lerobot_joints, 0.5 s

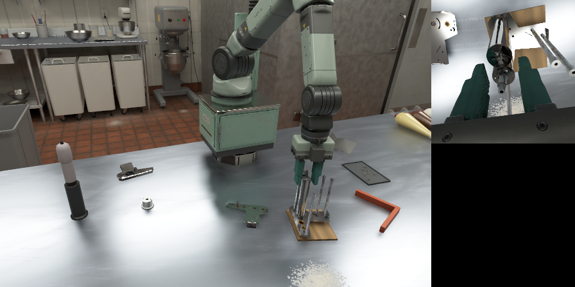R joints -17 40 -15 114 20 28 7, 438 7 146, 0 -1 -100, 33 95 -1, 36. Camera 975 -466 579, -84 32 -44, 35 94 1
{"j1.pos": -16.9, "j2.pos": 40.0, "j3.pos": -15.0, "j4.pos": 114.1, "j5.pos": 19.5, "j6.pos": 27.8, "j7.pos": 7.0, "grip.pos": 38}

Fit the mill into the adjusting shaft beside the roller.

{"j1.pos": -19.4, "j2.pos": 38.7, "j3.pos": -16.3, "j4.pos": 117.8, "j5.pos": 22.3, "j6.pos": 26.6, "j7.pos": 12.9, "grip.pos": 38}
